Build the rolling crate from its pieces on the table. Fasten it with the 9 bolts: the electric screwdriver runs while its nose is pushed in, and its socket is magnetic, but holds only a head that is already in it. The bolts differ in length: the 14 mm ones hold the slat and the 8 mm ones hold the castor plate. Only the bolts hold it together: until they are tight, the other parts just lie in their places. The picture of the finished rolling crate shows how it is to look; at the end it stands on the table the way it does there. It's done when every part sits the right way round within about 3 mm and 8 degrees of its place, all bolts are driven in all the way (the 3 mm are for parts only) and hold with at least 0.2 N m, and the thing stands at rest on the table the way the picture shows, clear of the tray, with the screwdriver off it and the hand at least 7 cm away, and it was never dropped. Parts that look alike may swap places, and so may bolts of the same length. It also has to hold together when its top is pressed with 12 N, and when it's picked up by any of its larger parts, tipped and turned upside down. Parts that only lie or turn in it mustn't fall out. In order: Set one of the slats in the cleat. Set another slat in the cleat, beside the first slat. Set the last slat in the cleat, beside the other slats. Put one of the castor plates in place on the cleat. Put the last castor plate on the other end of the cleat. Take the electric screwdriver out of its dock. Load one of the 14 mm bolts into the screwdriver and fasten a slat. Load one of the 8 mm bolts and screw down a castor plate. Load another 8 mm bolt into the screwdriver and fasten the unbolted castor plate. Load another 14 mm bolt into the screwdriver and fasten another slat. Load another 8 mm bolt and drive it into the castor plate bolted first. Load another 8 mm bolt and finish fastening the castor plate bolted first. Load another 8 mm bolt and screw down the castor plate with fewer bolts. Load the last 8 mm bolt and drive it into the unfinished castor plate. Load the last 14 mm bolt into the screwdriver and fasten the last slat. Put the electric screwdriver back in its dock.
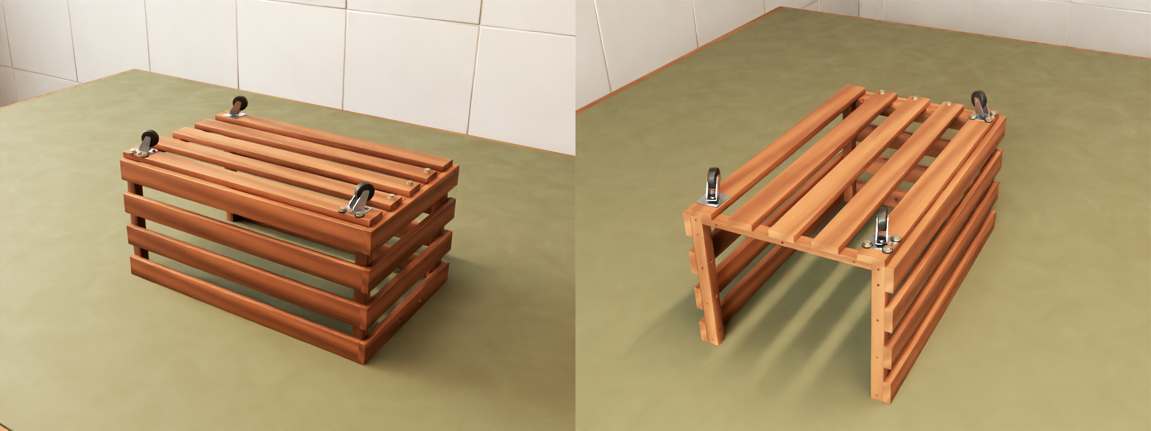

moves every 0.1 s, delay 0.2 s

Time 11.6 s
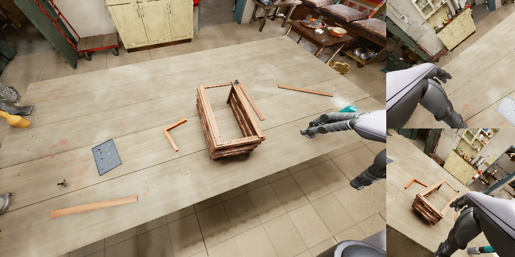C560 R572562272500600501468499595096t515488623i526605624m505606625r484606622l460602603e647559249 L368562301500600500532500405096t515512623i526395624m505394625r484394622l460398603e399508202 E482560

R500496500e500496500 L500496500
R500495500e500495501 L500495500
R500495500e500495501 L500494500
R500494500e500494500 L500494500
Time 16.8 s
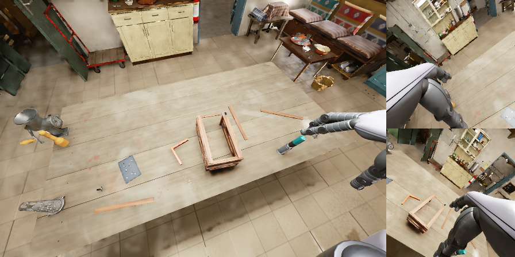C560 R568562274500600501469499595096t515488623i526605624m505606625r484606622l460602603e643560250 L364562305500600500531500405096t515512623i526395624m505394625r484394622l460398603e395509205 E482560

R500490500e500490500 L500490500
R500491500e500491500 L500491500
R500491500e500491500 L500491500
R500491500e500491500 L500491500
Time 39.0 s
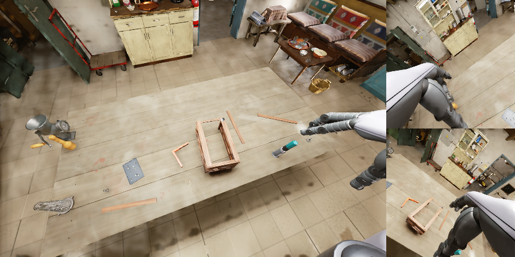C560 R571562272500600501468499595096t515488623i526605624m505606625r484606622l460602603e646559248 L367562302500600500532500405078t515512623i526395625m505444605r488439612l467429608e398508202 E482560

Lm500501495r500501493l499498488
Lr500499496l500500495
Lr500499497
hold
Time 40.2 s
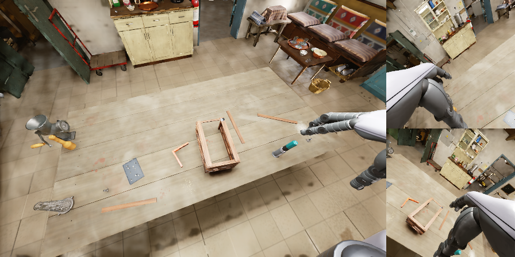C560 R571562272500600501468499595096t515488623i526605624m505606625r484606622l460602603e646559248 L364568301501600506527505404072t515512623i526395625m505457574r489460566l473462560e394512200 E482560

L488530493509505499500
L488533492510505500500
L488536491511504500500
L489540490512502501500
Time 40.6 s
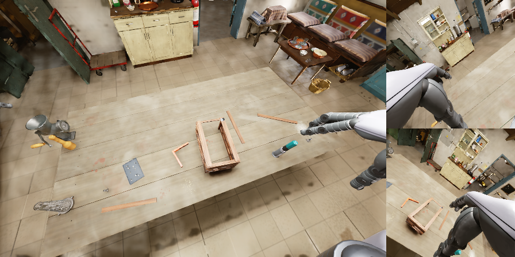C560 R571562272500600501468499595096t515488623i526605624m505606625r484606622l460602603e646559248 L359579299504598517519516403072t515512623i526395625m505457574r489460566l473462559e385522193 E482560

L490541489512500502500
L491544488511499502500
L492545486511497503500
L494548483510495503500
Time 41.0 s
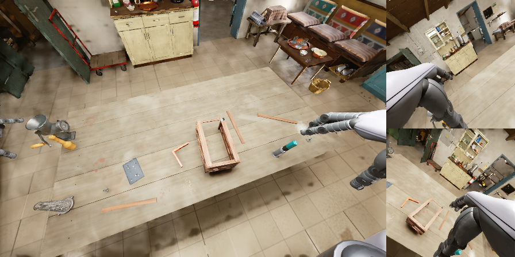C560 R571562272500600501468499595096t515488623i526605624m505606625r484606622l460602603e646559248 L354596296503594534516533407072t515512623i526395625m505457574r489460566l473462559e377539182 E482560

L497550481508493504500
L500550480506492504500
L504551478504491504500e508561472
Re499501504 L508552476501490503500e514561473
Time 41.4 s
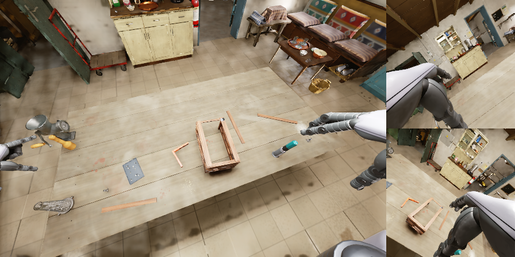C560 R571562272500600501468499595096t515488623i526605624m505606625r484606622l460602603e646559248 L351617289495589546522546414072t515512623i526395625m505457574r489460566l473462559e373563170 E482560

L513554475498490502500e520561475
Re501499497 L517552474495490502500
L521549474493491501500
L527547473491493500500
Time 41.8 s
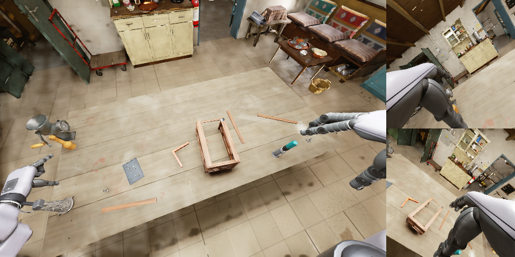C560 R571562272500600500469500595096t515488623i526605624m505606625r484606622l460602603e646559248 L355639278485588545532548418072t515512623i526395625m505457574r489460566l473462559e379590159 E482560

R500500500 L531545473490494499500
L534540475489496498500
L537536477489498496500
L539533478488499496500
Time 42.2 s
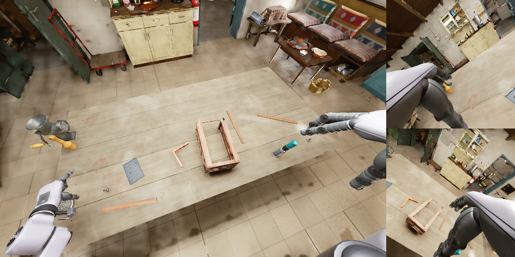C560 R571562272500600501468499595096t515488623i526605624m505606625r484606622l460602603e646559249 L367659266481593532541537417072t515512623i526395625m505457574r489460566l473462559e393613150 E482560

L539528480489501496500
L540523483490502495500
L537518484491503494500
L536515487492504494500
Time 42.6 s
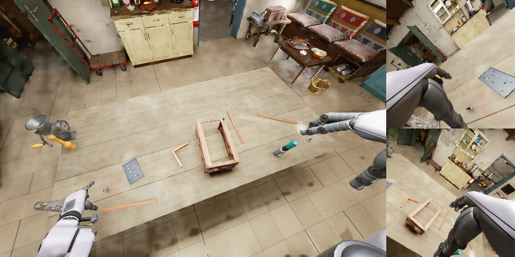C560 R571562272500600501468499595096t515488623i526605624m505606625r484606622l460602603e645559249 L384673257486598516543520412072t515512623i526395625m505457574r489460566l473462559e411629147 E482560

L532511488493504495500
L529509491494504495500
L524506492495504496500
L519504495496504497500
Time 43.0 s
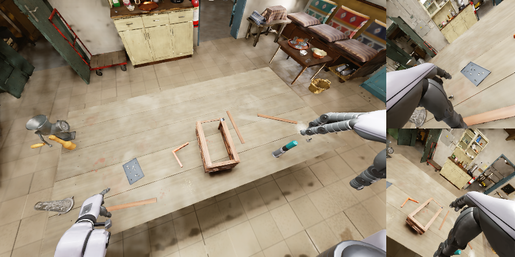C560 R571562272500600501468499595096t515488623i526605624m505606625r484606622l460602603e645559249 L400679250495600505539507408072t515512623i526395625m505457574r489460566l473462559e427637146 E482560

L515503496497503497500
L510501498498502498500
L505501498
hold
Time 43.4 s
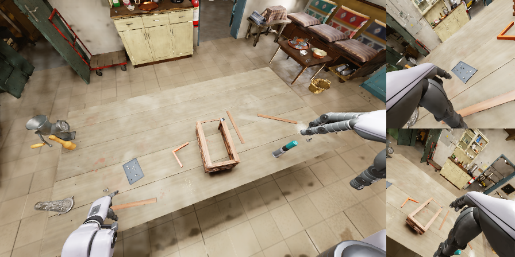C560 R571562272500600501468499595096t515488623i526605624m505606625r484606622l460602603e645560249 L408681248499600500535501406072t515512623i526395625m505457574r489460566l473462559e435641146 E482560

hold
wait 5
Lt500497501i500503501
L500502500t500494501i499506501
L500505500t500491501i499509501
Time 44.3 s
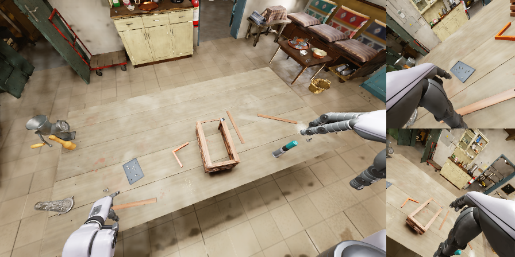C560 R571562272500600501468499595096t515488623i526605624m505606625r484606622l460602603e645560249 L408681248500600500534500406072t515512623i526395625m505457574r489460566l473462559e436641146 E482560

L500509500t500490500i499510500
L500511500t500490499i499510498
L500512500t500489494i499510494
L500513500t500489489i499510489
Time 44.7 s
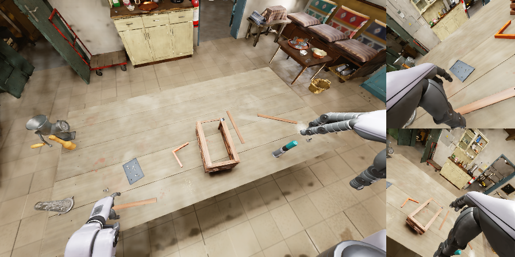C560 R571562272500600501468499595096t515488623i526605624m505606625r484606622l460602603e645560249 L408684248500600500534500406055t515501624i525407626m505457574r489460566l473462559e438642147 E482560

L500513500t500489486i499510487
L500513500t500490489i499510490
L500513500t500497500i500502500
L500513500t500490499i499510497m500500498r500500498l500500498
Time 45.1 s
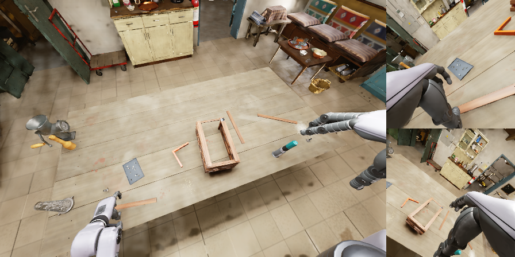C560 R571562272500600501468499595096t515488623i526605624m505606625r484606622l460602603e645560249 L408690248500600500534500406033t515487612i524421613m505457574r489460566l473462559e441643147 E482560

L500513500t502480493i499519490m500500497r500500497
L501513500t502473487i498525484m500500497r500500497l500500497
L501513500t500504499i501495501m500500502r500500502l500500502
L500512500t499515504i501485507l500500502
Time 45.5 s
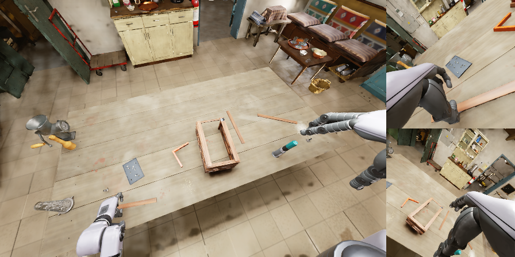C560 R571562272500600501468499595096t515488623i526605624m505606625r484606622l460602603e645560249 L408695248500600500534500406009t516471607i522438605m505457572r489460564l473462558e443644148 E482560

L499512499
L500512499
L501513499
L501513500
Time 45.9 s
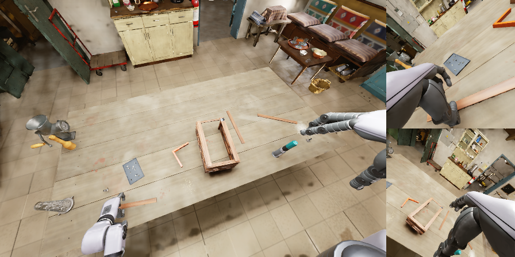C560 R571562272500600501468499595096t515488623i526605624m505606625r484606622l460602603e645560249 L408701248500600500534500406022t516480608i523428609m505457574r489460566l473462559e446645149 E482560

L500514500
L499514500
L499513500
L500513500
